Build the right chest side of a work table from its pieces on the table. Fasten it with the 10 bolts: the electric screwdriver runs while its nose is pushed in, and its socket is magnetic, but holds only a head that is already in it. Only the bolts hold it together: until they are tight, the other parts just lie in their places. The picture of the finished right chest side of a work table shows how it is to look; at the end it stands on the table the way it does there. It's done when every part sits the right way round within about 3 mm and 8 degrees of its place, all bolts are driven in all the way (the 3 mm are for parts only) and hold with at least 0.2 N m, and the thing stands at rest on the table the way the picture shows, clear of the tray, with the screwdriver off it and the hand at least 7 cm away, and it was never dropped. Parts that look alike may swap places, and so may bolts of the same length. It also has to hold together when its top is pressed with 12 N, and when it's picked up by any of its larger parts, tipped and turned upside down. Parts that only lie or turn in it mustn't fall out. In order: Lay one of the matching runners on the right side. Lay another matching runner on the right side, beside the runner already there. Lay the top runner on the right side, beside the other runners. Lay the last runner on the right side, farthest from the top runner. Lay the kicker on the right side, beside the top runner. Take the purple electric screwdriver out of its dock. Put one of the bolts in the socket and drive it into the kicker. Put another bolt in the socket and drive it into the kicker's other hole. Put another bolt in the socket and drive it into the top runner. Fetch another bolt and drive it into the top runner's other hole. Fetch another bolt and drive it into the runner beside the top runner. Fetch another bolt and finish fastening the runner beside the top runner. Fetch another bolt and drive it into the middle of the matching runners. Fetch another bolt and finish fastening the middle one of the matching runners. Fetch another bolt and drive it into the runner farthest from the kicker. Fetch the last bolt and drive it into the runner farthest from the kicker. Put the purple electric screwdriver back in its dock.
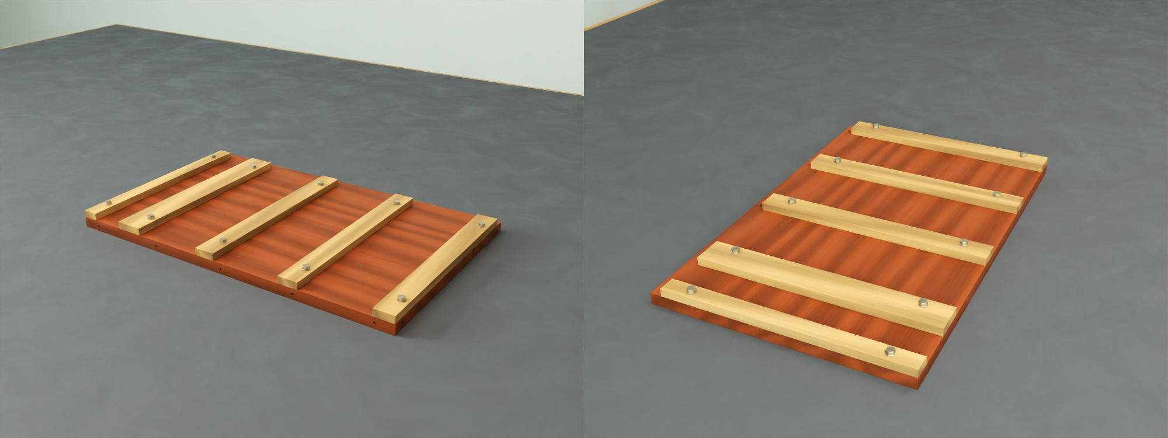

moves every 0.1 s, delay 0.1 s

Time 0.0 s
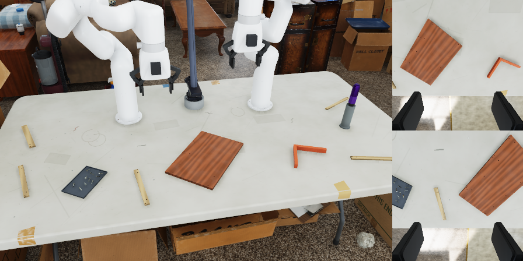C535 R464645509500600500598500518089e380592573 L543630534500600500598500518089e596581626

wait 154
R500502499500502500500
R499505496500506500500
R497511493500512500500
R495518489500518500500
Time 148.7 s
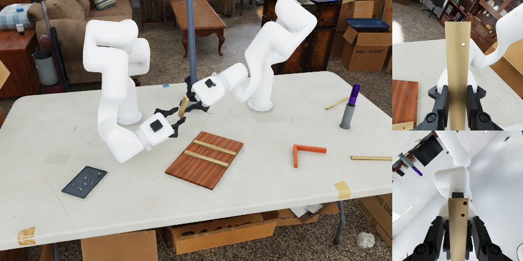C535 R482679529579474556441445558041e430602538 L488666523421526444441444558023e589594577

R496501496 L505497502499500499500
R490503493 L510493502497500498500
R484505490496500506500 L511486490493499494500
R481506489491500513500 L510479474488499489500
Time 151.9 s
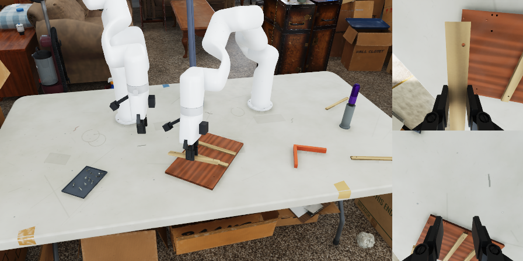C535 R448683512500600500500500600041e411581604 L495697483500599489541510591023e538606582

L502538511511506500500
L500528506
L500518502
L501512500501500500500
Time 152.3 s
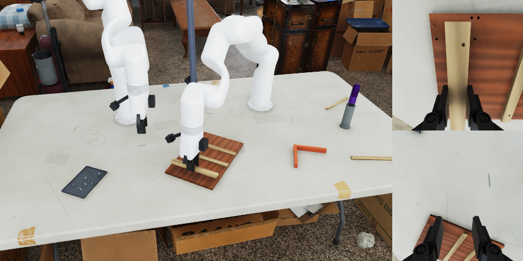C535 R448683512500600500500500600041e411581604 L495709486500600499546501589023e538611578

L501509500
hold
hold
hold
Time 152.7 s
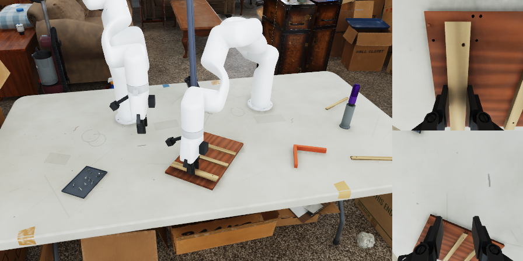C535 R448683512500600500500500600041e411581604 L495712486500600500546500589023e537612576

hold
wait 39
L501501502
L502502503
L501503504
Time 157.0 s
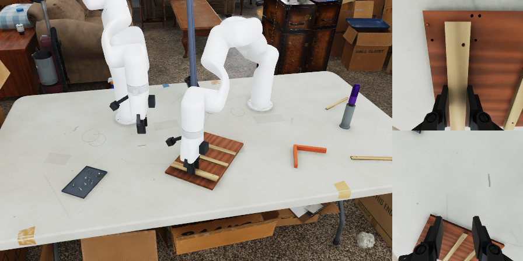C535 R448683512500600500500500600041e411581604 L496713487500600500546500589023e537612577

L501502505
L501502505
L502502504
L501501504
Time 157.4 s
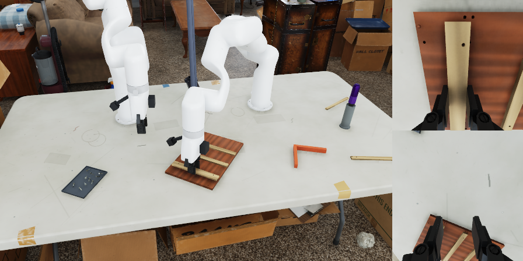C535 R448683512500600500500500600041e411581604 L496714489500600500546500589023e537611578

L501501504e498498504
hold
L500502501
L500503500
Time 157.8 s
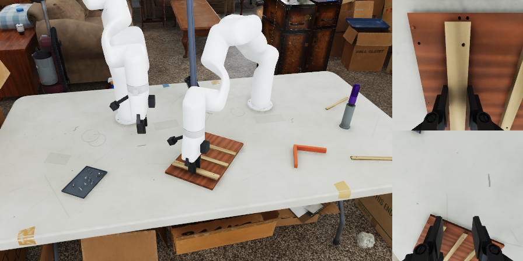C535 R448683512500600500500500600041e411581604 L497714490500600500546500589023e537610579

L500503500
L500502500
L500501500
L500502501
L500503501
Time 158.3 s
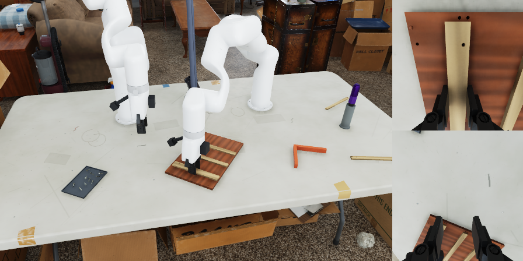C535 R448683512500600500500500600041e411581604 L496715490500600500546500589023e537610578

L500504501500500500500
L500505501
L500500500
hold
hold
L500500500
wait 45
L500501500
hold
L500502501
hold
hold
hold
hold
hold
hold
hold
hold
hold
Le515496489
hold
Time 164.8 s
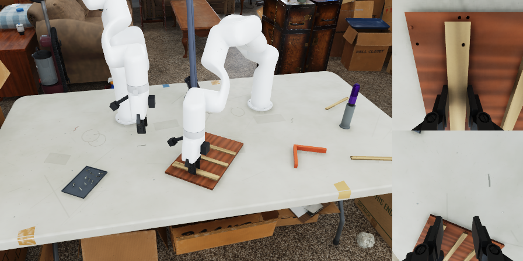C535 R448683512500600500500500600041e411581604 L496715490500600500546500589023e537610579

hold
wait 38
L500501501
L499500500
hold
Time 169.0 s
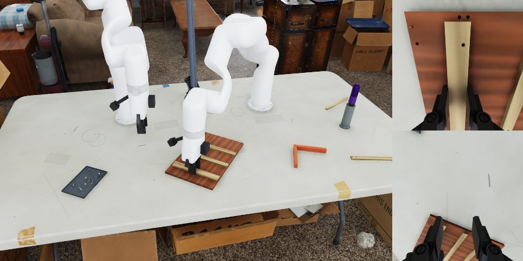C535 R448683512500600500500500600041e411581604 L496715490500600500546500589023e541609576

L500501501
hold
L501501501
hold
L500502500
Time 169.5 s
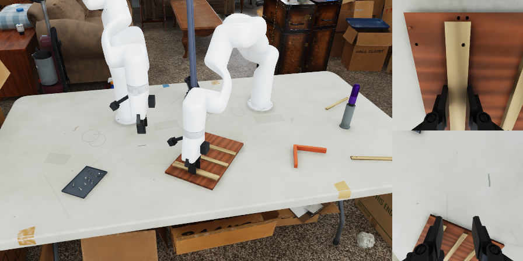C535 R448683512500600500500500600041e411581604 L497715490500600500546500589023e541609576

hold
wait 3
Le514498491
hold
hold
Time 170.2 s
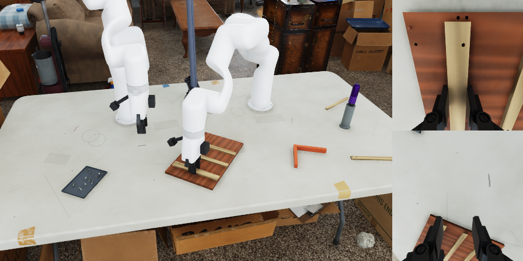C535 R448683512500600500500500600041e411581604 L497715490501600500546500589023e543609575

L499501500
hold
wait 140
L499500499500500500515
L499500499500500500514
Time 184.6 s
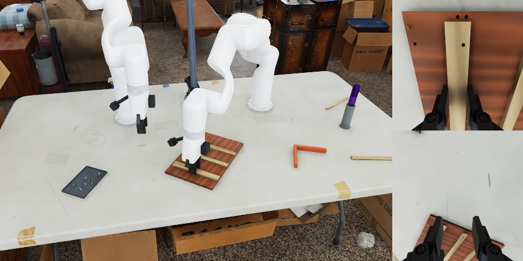C535 R448683512500600500500500600041e411581604 L497715490500600500546500589023e544609574

hold
hold
hold
hold
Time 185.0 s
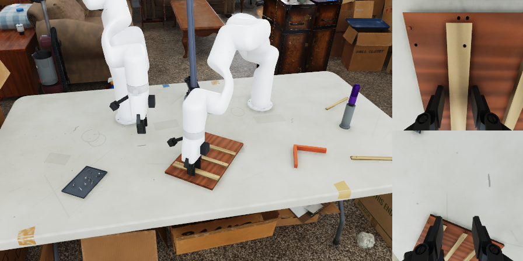C535 R448683512500600500500500600041e411581604 L496715490500600500546500589038e544609573

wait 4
L500497501
L500490501500499500500
L505481500500495500540
L517474499500490500540
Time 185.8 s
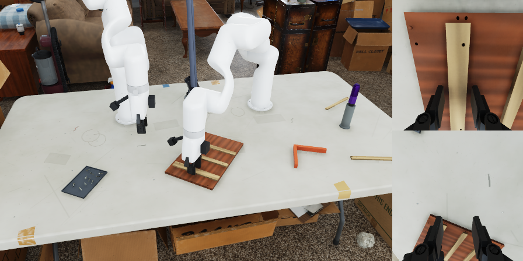C535 R448683512500600500500500600041e411581604 L497713490500600500545500589038e545607575

L531475500500485500540
L544482501500479500540
L552490503500476500540
L555494504500475500533
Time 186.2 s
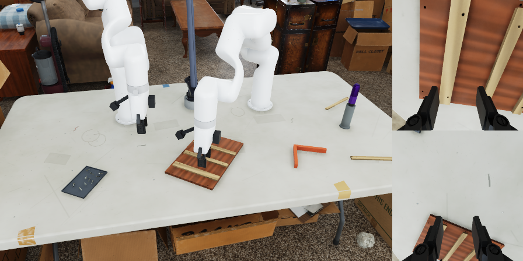C535 R448683512500600500500500600041e411581604 L509704491500600500525500597057e550600579

L555496505500474500500e514486512
L554499505501475500500
L553500505501475500500
L553500504500474500500
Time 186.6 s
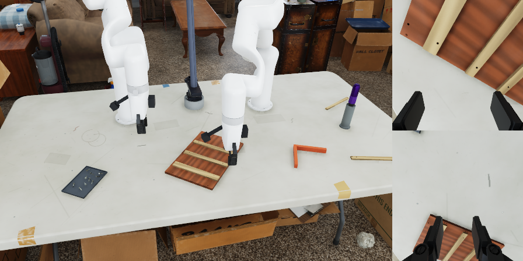C535 R448683512500600500500500600041e411581604 L536702492500600500482500598089e559592585

L551500503500475500500
L552501502500475499500
L554499501500475499500
L554499503500475500500
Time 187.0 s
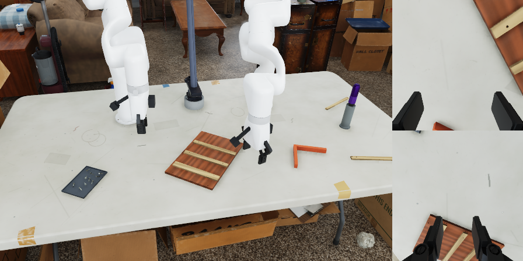C535 R448683512500600500500500600041e411581604 L556702493500600500450500587089e563590586

L553499503500475500500e508498501
L555499504500475500500
L555498503500475500500
L556499504500474500500
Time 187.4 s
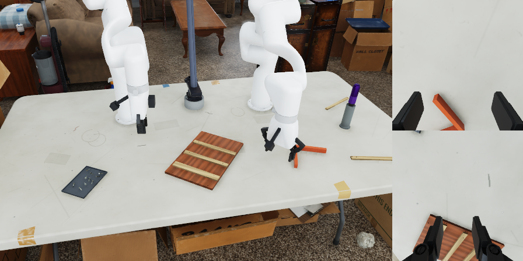C535 R448683512500600500500500600041e411581604 L579702494500600500421500562089e568589586

L553500504500475500500
L554499504500475500500
L555499504500475500500e505505490
L552499503500475500500
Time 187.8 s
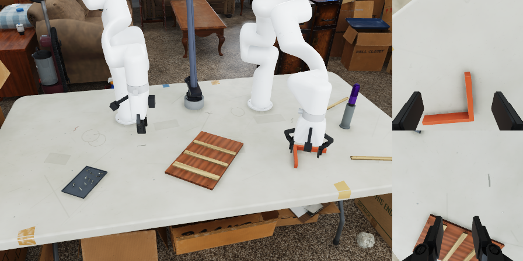C535 R448683512500600500500500600041e411581604 L606701496500600500403500522089e572590583

L552498502500475499500
L555497503500474499500
L552498503500475500500
L553500504500475500500
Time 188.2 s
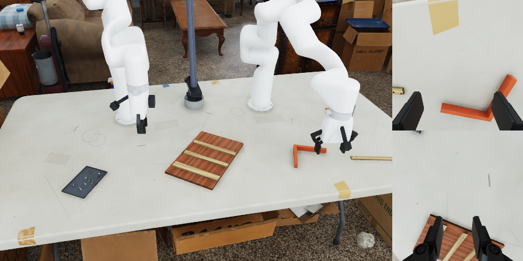C535 R448683512500600500500500600041e411581604 L626701497500600500401500489089e575593578

L554500504500475500500
L555500504500475500500
L554499504500475500500e518519481
L553500503500475500500
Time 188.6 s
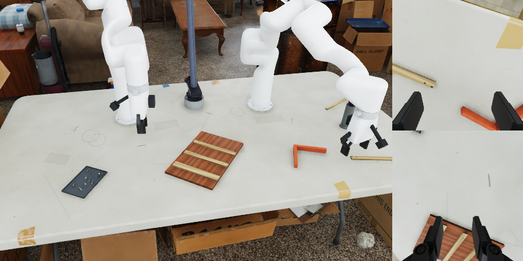C535 R448683512500600500500500600041e411581604 L650700499500600500412500453089e582599570

L548500502499477500500
L545499502499479500500
L533499502500484500500
L523500501500489500500
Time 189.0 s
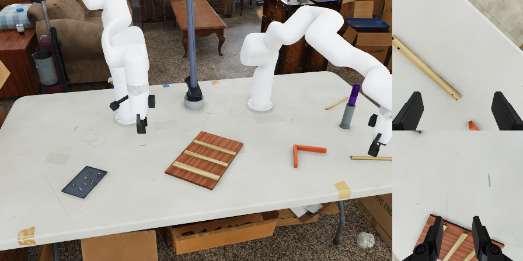C535 R448683512500600500500500600041e411581604 L671700500500600500434500425089e592608563

L515500501499493499500
hold
L501499499500500500500
hold
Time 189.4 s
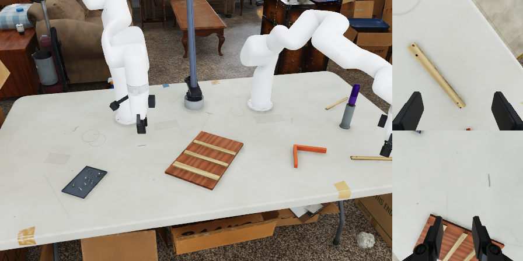C535 R448683512500600500500500600041e411581604 L678700500500600500444500417089e596611562

hold
hold
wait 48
L499501501500499500460
L496502504500496500460
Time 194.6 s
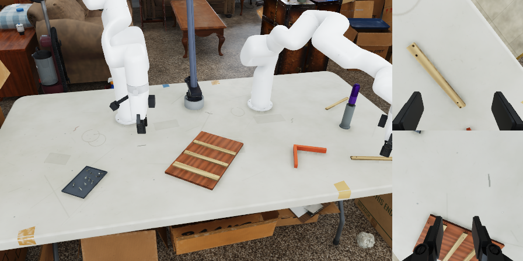C535 R448683512500600500500500600041e411581604 L678700500500600500443500418089e596611562

L491504507500491500460
L484508512500484500500
L477513518500477500460e475490503
L474518521500473500463
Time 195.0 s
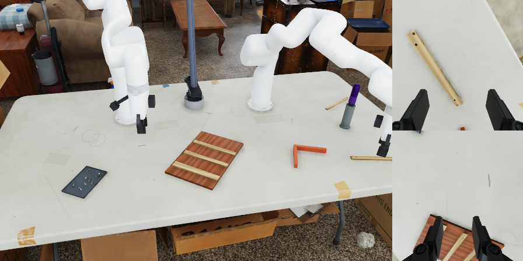C535 R448683512500600500500500600041e411581604 L673703504500600500460500409068e589608563

L475522518500472500500
L484525513501478500500
L492523507501487500500
L498516503500494500500
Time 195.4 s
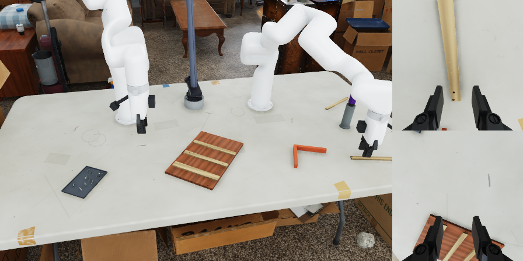C535 R448683512500600500500500600041e411581604 L665711511500600500492500400036e583607563

L499513501
L500507500
L500505500500501500465
hold
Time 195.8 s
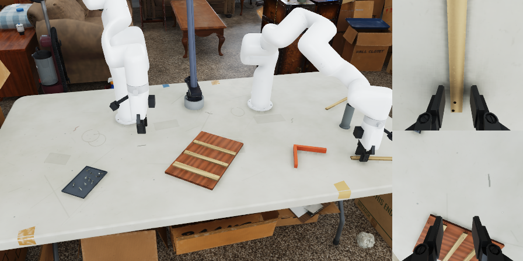C535 R448683512500600500500500600041e411581604 L664717511500600500497500400036e584609562

hold
hold
hold
hold
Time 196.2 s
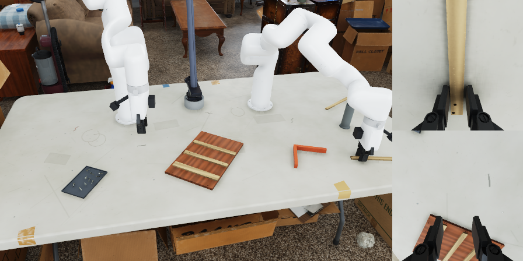C535 R448683512500600500500500600041e411581604 L664717512500600500497500400018e584609561

hold
hold
hold
hold
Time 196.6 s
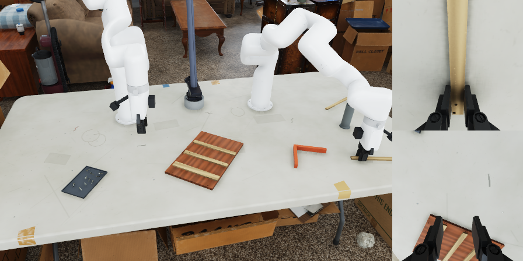C535 R448683512500600500500500600041e411581604 L664717512500600500497500400017e584609561

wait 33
R503499501500497498500 L500494500
R508498501500494496500 L500487500500499500500
R515496502501488493500 L493476499499496504500
R522495504501483490500 L482469500499493510500
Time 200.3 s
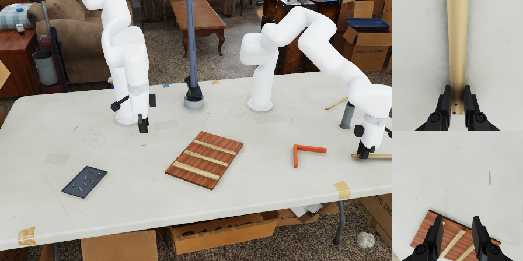C535 R451682513506600501490499599041e410581604 L663712512497600499500499400017e583606564

R527494506500478488500 L470466500499490516500
R530493507499476485500 L459469503499487521500e502482518
R532492507497475484500 L451473504499485523500
R531492506496475483500 L448476504500485524500
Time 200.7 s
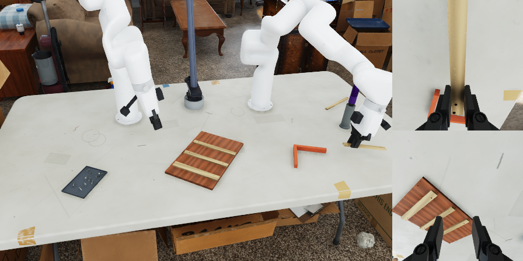C535 R464679515525597504457507590041e406581603 L647699512472596494518499402017e584598572

R532492507495475483500 L447479505502486525500
R532491506493476483500 L447479504503487526500
R532491507492476482500 L447481502504487526500
R532491507491477482500 L446482501505487526500e501495508
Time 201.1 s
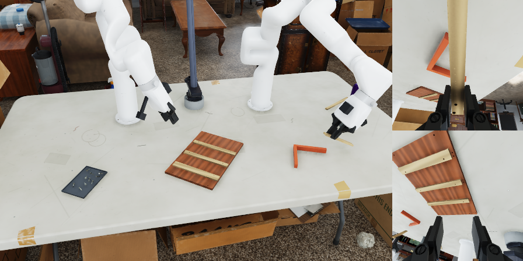C535 R476675518543590508433526570041e404582601 L628691514445583490534511407017e585593577

R532492506489478482500 L446483502506489526500
R532491506488479482500 L447482504507490525500
R531491506487480481500 L448481505508491525500
R532491507486481481500e496500484 L445481504509492526500
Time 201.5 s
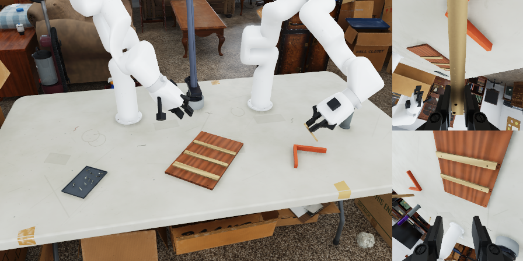C535 R492671521564575512426558534041e401582595 L601682516418556485541538417017e585590583

R532492506485482481500 L447481503509493526500
R533492506483483481500 L448480503510494526500
R532492505482484481500 L449479504510495526500
R531492506482485481500 L451480504510496526500
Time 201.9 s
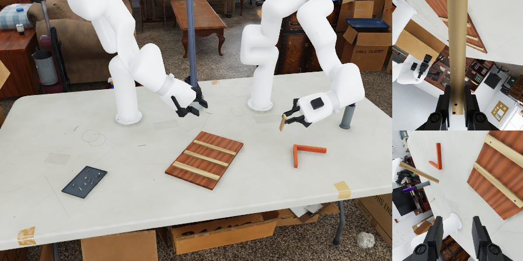C535 R506667524579559515441581498041e403581588 L579673517405524483529563428017e585589585

R531492506482487480500 L450481503511498526500e493502495
R532492506481488480500 L450480502511499525500
R531494506481490481500 L455482503510500523500
R530495506481491482500 L461485504508500521500
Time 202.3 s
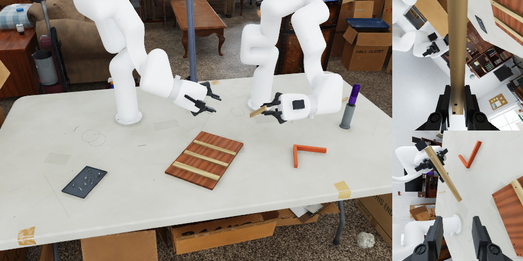C535 R518664526589542517465588469041e409580584 L560666518402496483507579439017e583589584

R525497505484494485500 L471490503506500516500
R521497504489496489500 L479494503504501511500
R515500503493498493500 L486496502503501507500
R511502503 L491497502502501504500
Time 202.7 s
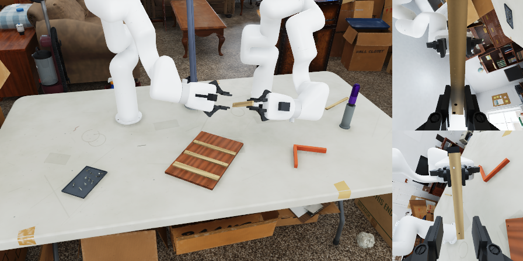C535 R529663528595527518486584447041e421580581 L548661520405476483489583446017e580590582

R506502502499500499500 L496499501501500502500
L498500501
hold
hold
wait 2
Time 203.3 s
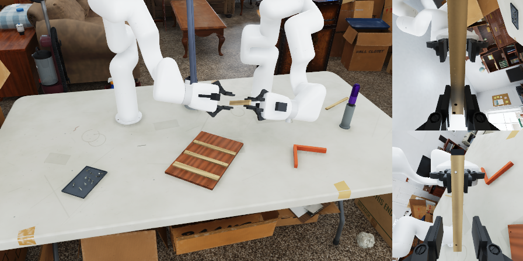C535 R531664528595526517487584447041e423580581 L547661520405474482487584447017e580590582

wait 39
R500500500500500500489
R503501501
R507502502
R510502504
R511502503
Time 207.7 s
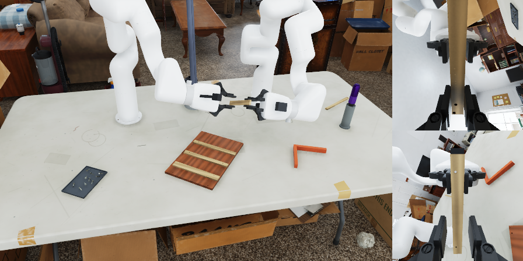C535 R533664529595526518487584447029e424580581 L547661520405474482487584447017e580590582

R510503503
R509503503
R507502501500500499500
R505502501
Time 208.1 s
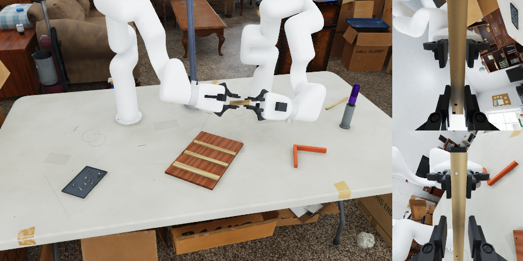C535 R537665530595526518487584447030e429581581 L547661520405474482487584447017e580590582

R502502501
R502500500
hold
hold
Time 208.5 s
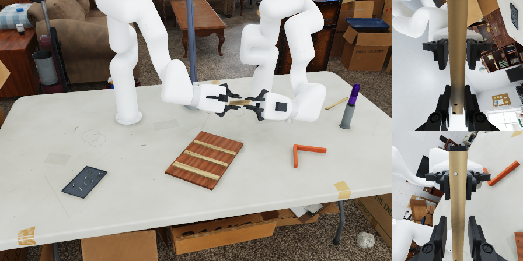C535 R538666530595525518488584447030e430581581 L547661520405474482487584447017e580590582

R500500499500500500470
hold
hold
hold
hold
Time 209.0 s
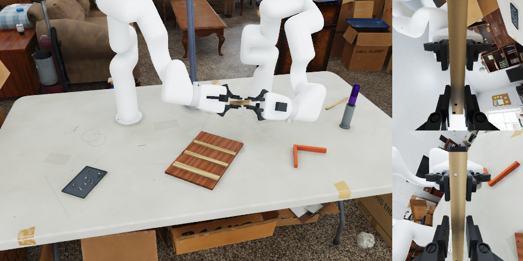C535 R538666530595525518488584447019e430581581 L547661520405474482487584447017e580590582

hold
hold
hold
hold
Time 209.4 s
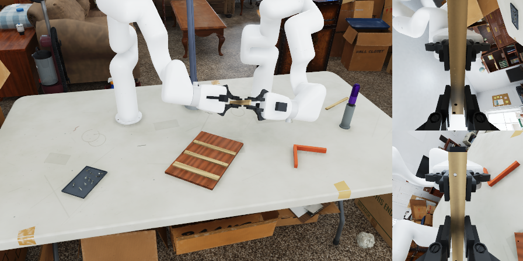C535 R538666530595525518488584447017e430581581 L547661520405474482487584447017e580590582

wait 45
L500500500500500500517
hold
hold
hold
hold
